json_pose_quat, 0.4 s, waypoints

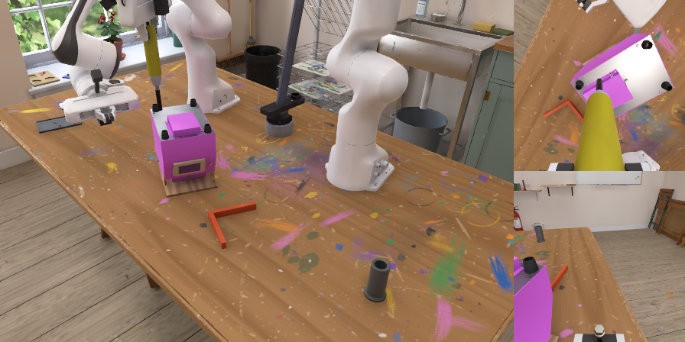R 579 -87 215, 21 97 -15, 98 -21 0, 2. L 482 16 445, -2 1 -100, -83 -56 1, 34. Camera 1031 974 735, -58 -61 -54, -73 69 0
{"right": {"position": [0.579, -0.087, 0.215], "rotation": [0.408, -0.590, -0.478, -0.506], "gripper": 0.002}, "left": {"position": [0.482, 0.016, 0.445], "rotation": [0.002, -0.883, 0.470, 0.010], "gripper": 0.034}}

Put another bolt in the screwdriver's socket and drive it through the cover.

{"right": {"gripper": 0.005}, "left": {"position": [0.552, -0.046, 0.459], "rotation": [-0.001, -0.798, 0.603, 0.006], "gripper": 0.000}}
